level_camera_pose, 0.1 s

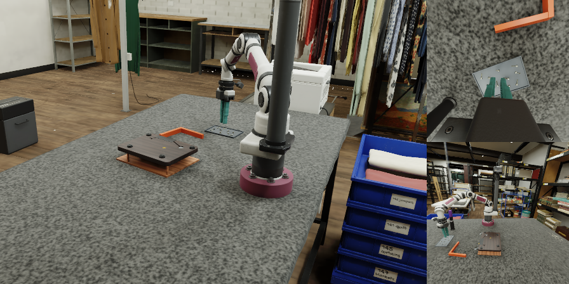R 68 528 1660, -3 100 -6, -55 4 83, 11. Camera 587, 2 36 93, 100 -4 0
R517632665497600494445504583011

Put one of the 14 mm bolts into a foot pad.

R522636669496600493427501568011
